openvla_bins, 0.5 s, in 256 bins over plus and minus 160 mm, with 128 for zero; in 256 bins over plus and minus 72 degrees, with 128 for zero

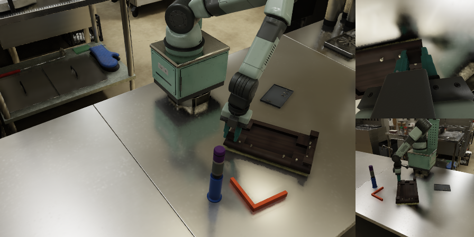R 193 60 1185, -6 73 68, -90 -33 28, 28. Camera 882, 0 -76 -65

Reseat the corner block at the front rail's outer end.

129 130 129 128 128 128 1
